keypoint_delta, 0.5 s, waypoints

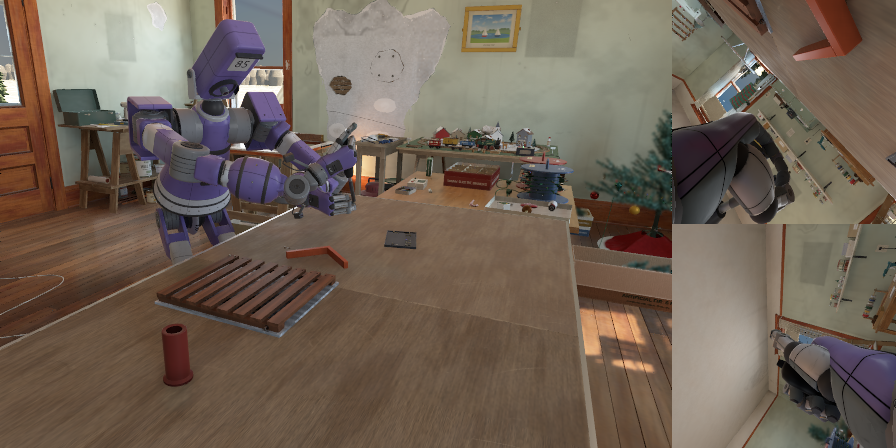R 38 146 1317, 26 -49 83, 89 -22 -40, 0, tips 67 95 79, 21 34 77, 5 30 65, -11 29 63. L 66 332 1292, 98 -5 18, -18 -12 98, 0, tips 18 -40 107, 19 -52 109, 7 -45 62, -10 -43 56. Base. Camera 1237, 1 29 96, 100 -2 0

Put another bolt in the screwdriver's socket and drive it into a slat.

R500500501500500499500500499t497501500i500500496m500502497r500501499 L505498502499501503499501503t503482486i503513492m500500501r500500500 B500500500
